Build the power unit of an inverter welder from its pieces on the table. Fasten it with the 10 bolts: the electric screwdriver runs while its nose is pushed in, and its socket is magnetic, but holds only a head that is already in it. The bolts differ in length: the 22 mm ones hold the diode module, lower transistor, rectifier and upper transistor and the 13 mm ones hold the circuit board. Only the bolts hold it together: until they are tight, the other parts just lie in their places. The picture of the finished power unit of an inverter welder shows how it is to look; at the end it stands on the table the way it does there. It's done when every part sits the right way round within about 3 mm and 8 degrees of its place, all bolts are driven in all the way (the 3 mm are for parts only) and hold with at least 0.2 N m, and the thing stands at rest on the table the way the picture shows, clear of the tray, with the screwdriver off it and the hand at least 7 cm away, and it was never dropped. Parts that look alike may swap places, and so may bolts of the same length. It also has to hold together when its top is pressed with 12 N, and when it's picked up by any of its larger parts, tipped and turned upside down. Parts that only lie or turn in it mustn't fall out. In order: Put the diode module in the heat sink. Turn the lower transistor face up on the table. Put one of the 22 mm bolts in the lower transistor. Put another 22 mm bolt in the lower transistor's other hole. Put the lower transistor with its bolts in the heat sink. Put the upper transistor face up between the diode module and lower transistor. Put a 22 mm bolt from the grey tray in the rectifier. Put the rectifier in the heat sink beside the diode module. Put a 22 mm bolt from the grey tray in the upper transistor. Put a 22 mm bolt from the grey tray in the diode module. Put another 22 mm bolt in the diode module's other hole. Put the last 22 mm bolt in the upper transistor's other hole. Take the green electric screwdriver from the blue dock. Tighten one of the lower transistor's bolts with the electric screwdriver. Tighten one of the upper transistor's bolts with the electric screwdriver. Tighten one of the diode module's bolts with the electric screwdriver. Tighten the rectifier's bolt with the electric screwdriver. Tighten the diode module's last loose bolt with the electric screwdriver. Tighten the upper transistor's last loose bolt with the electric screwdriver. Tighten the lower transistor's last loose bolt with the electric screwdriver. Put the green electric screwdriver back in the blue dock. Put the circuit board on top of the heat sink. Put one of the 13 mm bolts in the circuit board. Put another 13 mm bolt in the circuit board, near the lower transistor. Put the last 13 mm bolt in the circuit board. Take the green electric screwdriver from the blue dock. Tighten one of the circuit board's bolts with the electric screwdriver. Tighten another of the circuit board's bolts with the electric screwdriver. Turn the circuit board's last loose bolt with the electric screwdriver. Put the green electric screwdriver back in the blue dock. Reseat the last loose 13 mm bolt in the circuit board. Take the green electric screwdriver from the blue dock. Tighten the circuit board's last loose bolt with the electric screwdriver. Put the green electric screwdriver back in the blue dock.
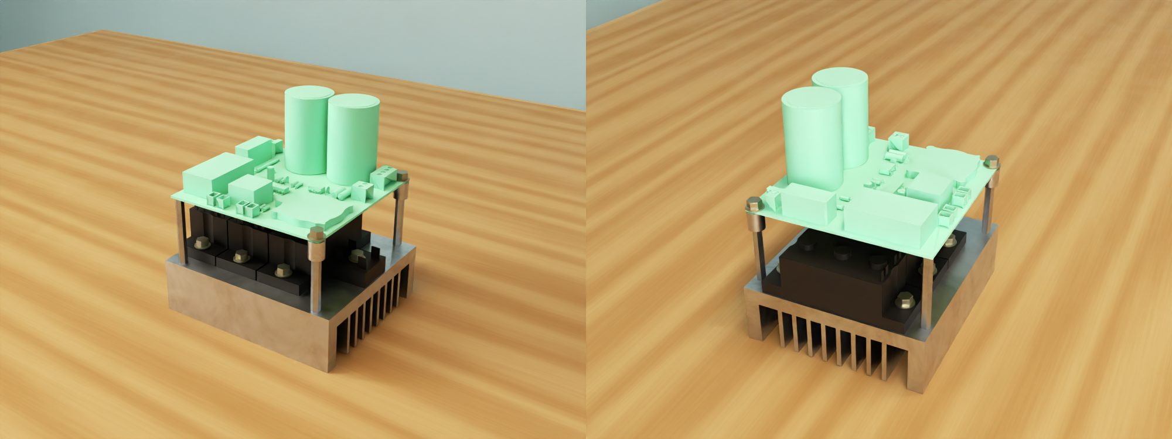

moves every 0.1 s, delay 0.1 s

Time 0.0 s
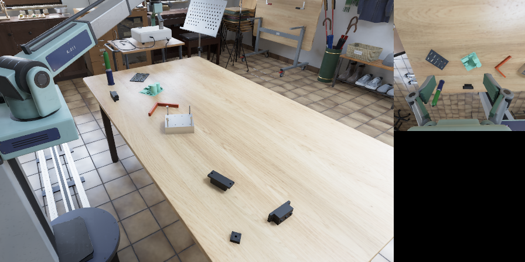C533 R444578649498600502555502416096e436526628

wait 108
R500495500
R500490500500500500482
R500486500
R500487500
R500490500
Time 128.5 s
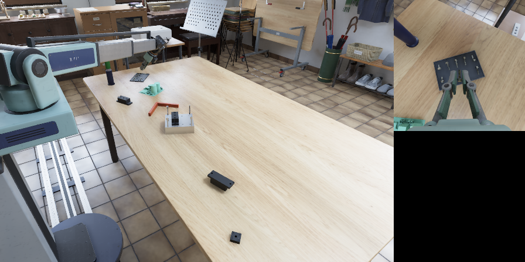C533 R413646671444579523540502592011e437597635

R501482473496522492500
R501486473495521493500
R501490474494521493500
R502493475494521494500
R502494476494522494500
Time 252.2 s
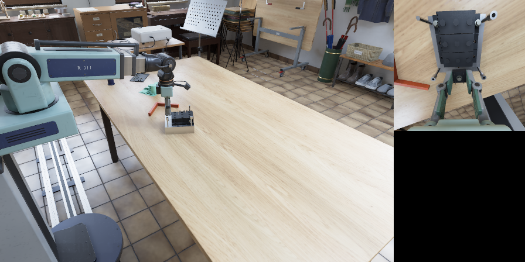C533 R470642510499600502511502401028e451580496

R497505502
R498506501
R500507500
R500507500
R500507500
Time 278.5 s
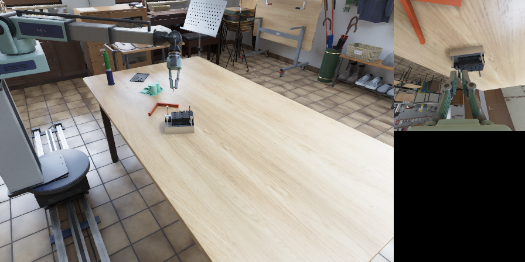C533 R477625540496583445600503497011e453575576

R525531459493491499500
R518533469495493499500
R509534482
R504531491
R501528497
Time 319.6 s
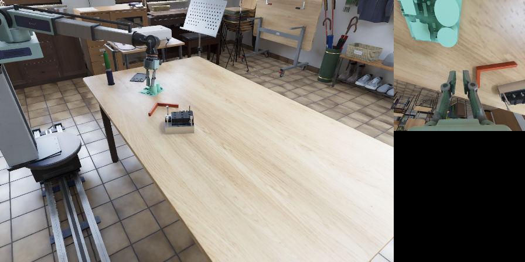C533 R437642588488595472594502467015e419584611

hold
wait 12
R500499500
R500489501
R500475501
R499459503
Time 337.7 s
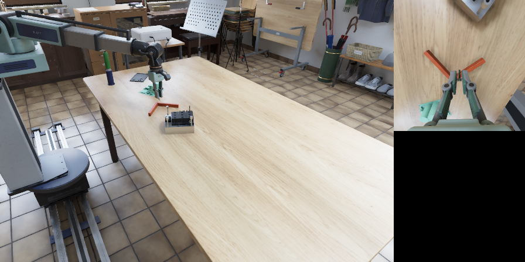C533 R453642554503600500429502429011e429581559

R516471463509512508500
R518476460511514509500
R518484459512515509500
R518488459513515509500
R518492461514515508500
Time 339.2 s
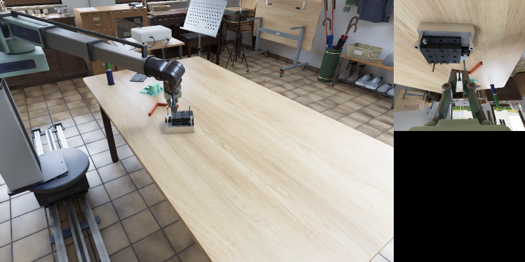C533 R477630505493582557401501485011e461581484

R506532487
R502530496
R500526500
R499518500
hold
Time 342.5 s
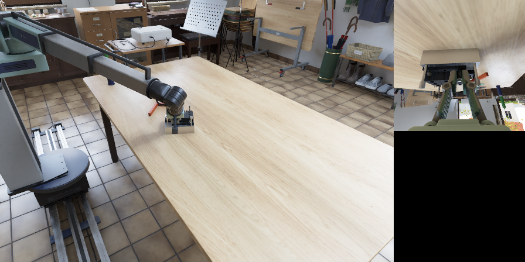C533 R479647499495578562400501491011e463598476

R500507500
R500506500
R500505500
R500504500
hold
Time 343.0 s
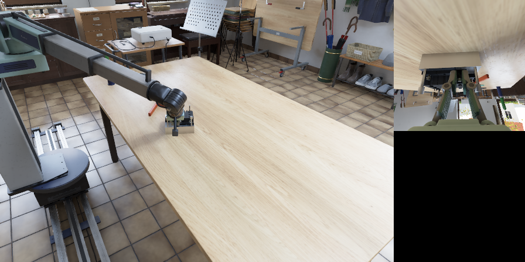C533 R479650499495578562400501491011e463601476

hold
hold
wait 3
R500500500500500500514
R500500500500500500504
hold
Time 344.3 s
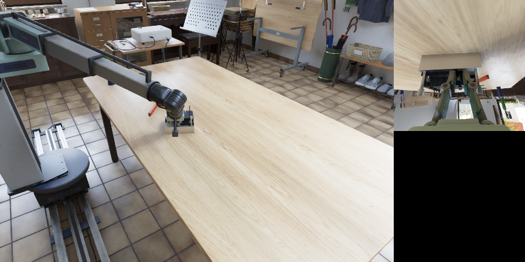C533 R479650499495578562400501491015e463601475

hold
hold
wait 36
R500495498
R500485493
R500471491
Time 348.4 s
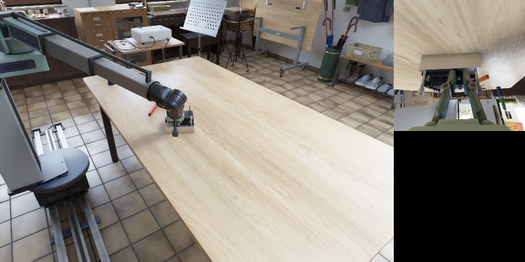C533 R479650499495578562400501491015e463601475

R498459492
R495456505498498499500
R491462525494495499500
R487474543490491498500
R486484553487489497500
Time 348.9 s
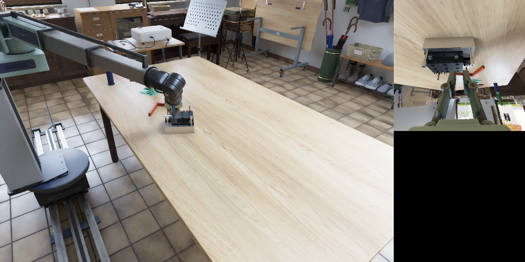C533 R478634501494581559401501488015e462587477

R484492554486487495500
R484495553486486495500
R483497551485486494500
R482498550485486494500
R482499550485486493500
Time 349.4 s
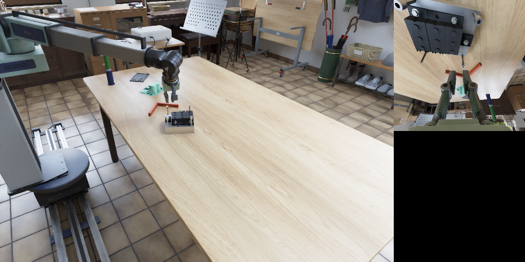C533 R471631523490591539405503469015e457578507

R484501550486486492500
R485501551486486491500
R485502552487486491500
R484504554487486491500
R483508555488487490500
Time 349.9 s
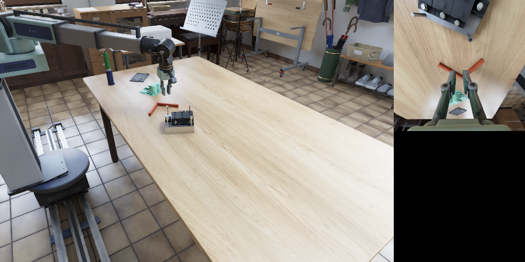C533 R464632545495598518414505449015e446574538

R484512553489488491500
R485517548491490492500
R488518540493492493500
R492516530495494495500
R495511520497496496500
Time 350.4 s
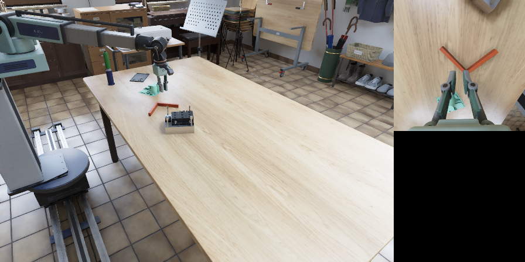C533 R458638565505600504424507436015e433577565

hold
R499503504
hold
hold
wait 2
B500505500
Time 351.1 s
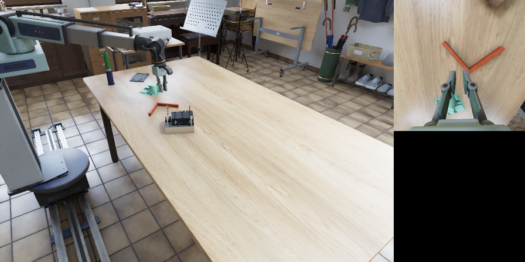C533 R458640568508600502425507434015e430580571

B500517500
B499531500
B499544500
B500553500
B500560500
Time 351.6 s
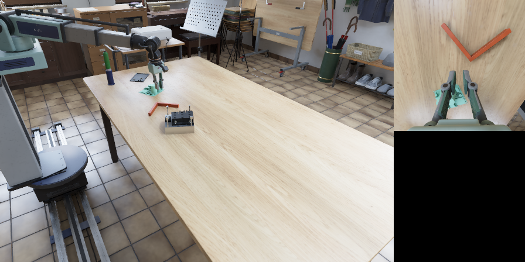C533 R450640580508600502425507434015e424580580

B499563500
B499562499
B500557499
B500549500
B499538500
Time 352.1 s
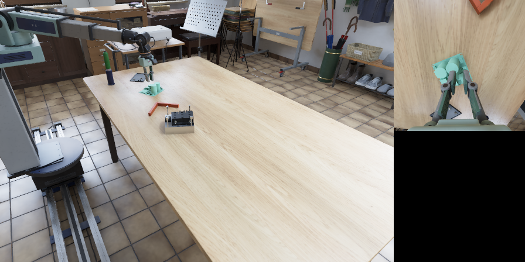C533 R432640607508600502425507434015e406580607

B500526500
B500512500
hold
hold
hold
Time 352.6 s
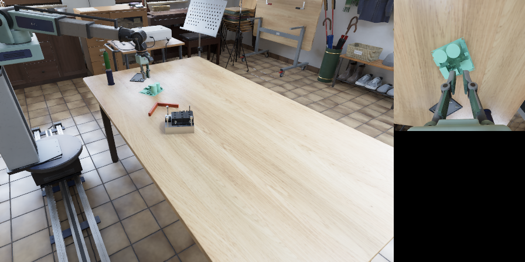C533 R427640614508600502425507434015e400580617

hold
hold
hold
hold
hold
hold
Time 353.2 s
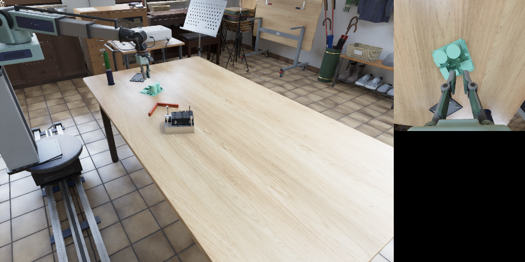C533 R427640615508600502425507434015e400580617

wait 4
R499500505499499499500
R496500516497497497500
R492500531495494495500
R487500545493491492500
R485500554491488489500
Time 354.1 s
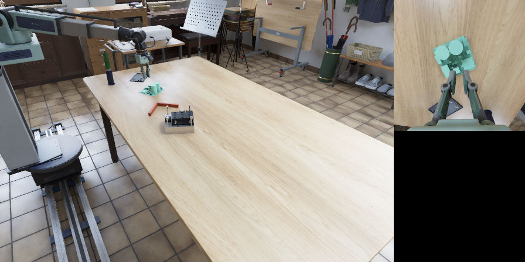C533 R426640619510599500428507432015e397580622

R484499559491487487500
R485498560491486485500
R485499557491486485500
R484500556491486484500
R483502556492486484500
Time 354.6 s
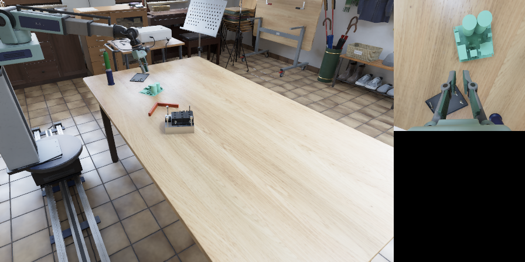C533 R420640642529595490443509418015e381581647

R483504557493486484500
R483506558494486484500
R483511559495486484500
R483516558496487484500
R483523554497488486500
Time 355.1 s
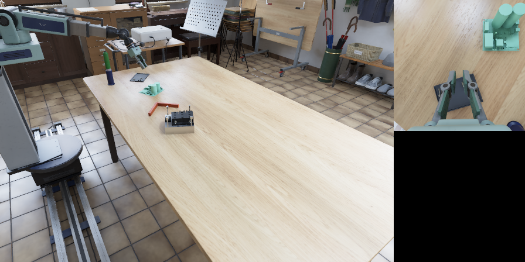C533 R414643666552585488463510408015e361588668

R486529548498490488500
R489532540499492490500
R492530528499494493500
R495523517
R497514508
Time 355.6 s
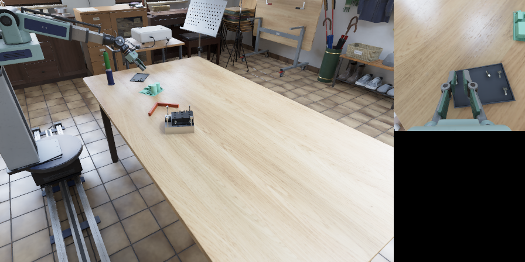C533 R409654685567574493478512403015e349603682

R499506503
hold
hold
hold
hold
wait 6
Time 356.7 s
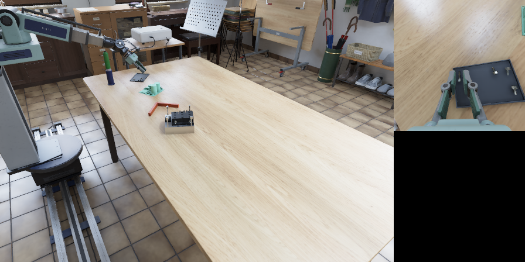C533 R408658687568573494479512403015e348606683

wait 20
R501502501
R501503501
R501505501
R500505500
R500506500
R500506500
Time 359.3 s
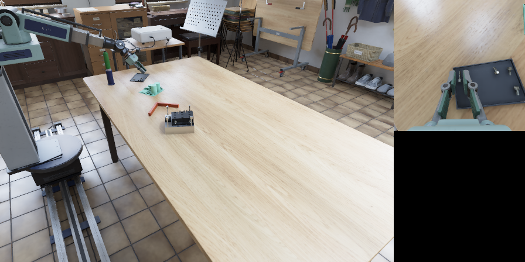C533 R409659687568573494479512403015e348607683

R500506500
R500505500
hold
hold
hold
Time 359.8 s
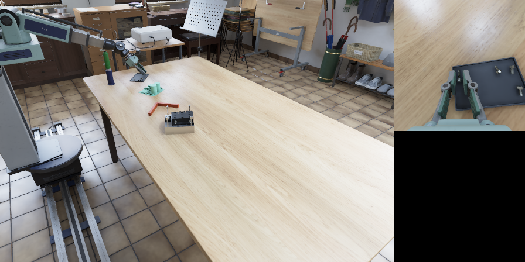C533 R409661687568573494479512403015e349609683

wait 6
R500500501
R500500501500500500493
hold
hold
hold
hold
R500500500500500500496
hold
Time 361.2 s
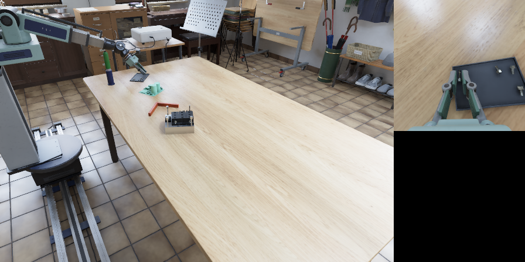C533 R409661688568573494479512403011e349609683

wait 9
R500494500
R500483499
R504475490501502503500
R510473475502506508500
R516476459503510512500
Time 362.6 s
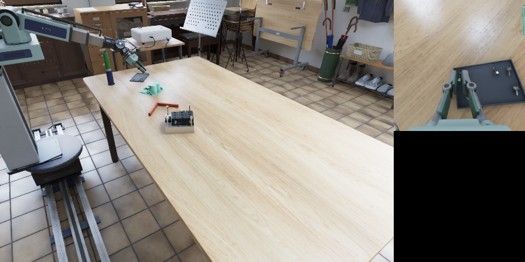C533 R409657687568574494479512403011e349605683

R519479448503512514500
R520482443504513515500
R520483442505513516500
R519484443506513516500
R519484443506513515500
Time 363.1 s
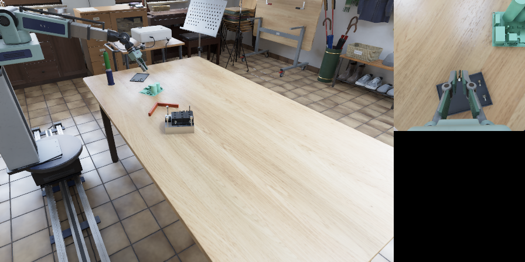C533 R416648667551586489461511409011e364592668

R518484443507513515500
R517484443508514515500
R517483444508514515500
R518483443509514514500
R519483444509513513500
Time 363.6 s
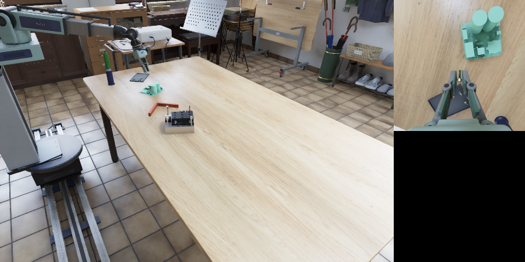C533 R423641643528596492442510419011e383582647

R519483446509512512500
R516485453508511511500
R511489464507509508500
R507492476505506505500
hold
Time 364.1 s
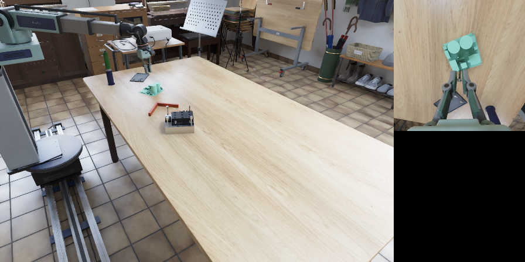C533 R429634622511599501427509432011e400574624

hold
R500500499
hold
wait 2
B500496500
B501486500
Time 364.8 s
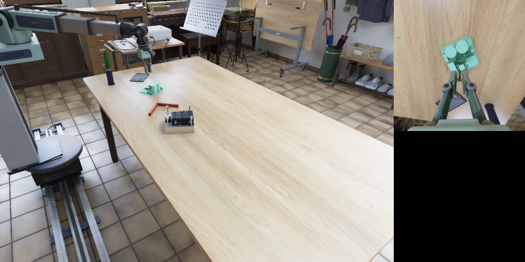C533 R430633619509600503425509434011e402573620

B501472500
B500459500
B500449501
B501442501
B501437501
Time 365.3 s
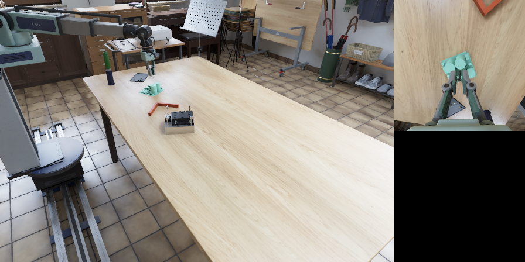C533 R439633606509600503426509434011e410573607

B500435500
B500436500
B501441501
B501448501
B500458500
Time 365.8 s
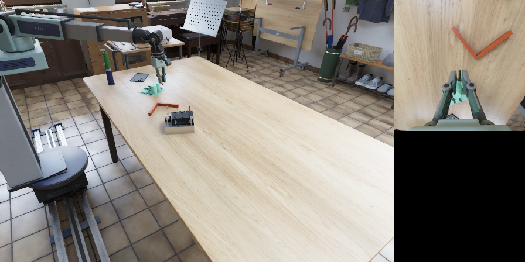C533 R457633578509600503426509434011e429573579

B500469500
B500482500
hold
hold
hold
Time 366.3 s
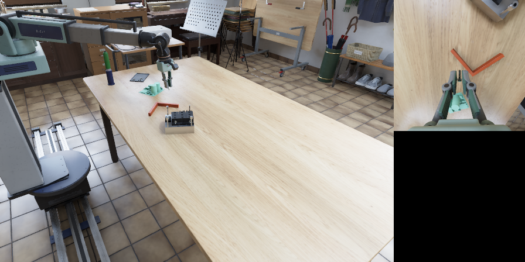C533 R465633566509600503426509434011e437573567

hold
hold
hold
hold
hold
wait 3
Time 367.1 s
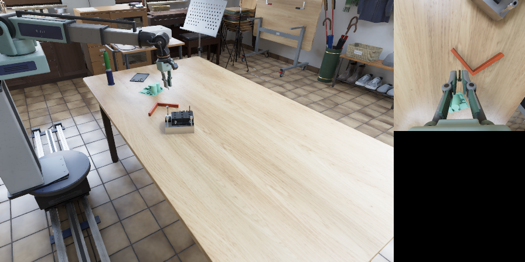C533 R465633566509600503426509434011e436573568

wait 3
R502497492501501501500
R505493482503503503500
R510489468506506505500
R514487457508509508500
R516488451510511509500
R517491449512513510500
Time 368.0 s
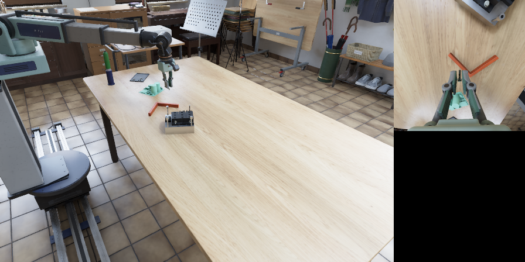C533 R467630558505600508422509438011e442571557

R517495450513513510500
R518497451513513509500
R518498453513513509500
R517499454514513508500
R517500455514514507500
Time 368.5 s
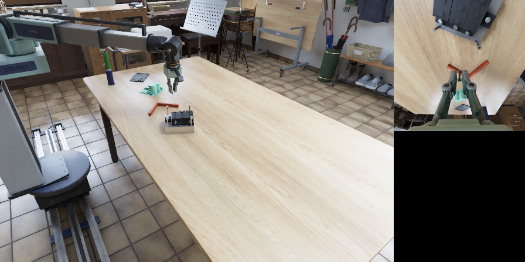C533 R474627537495596526411507456011e455570529

R517500453515514506500
R518501452515514506500
R518503451515513506500
R519507450515513505500
R517512449514512504500
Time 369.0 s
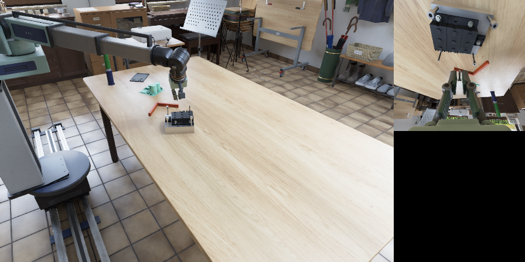C533 R482627518493588547403505476011e465575500

R514519454512511503500
R511526463509508502500
R507529478505505501500
R503531489
R500529497
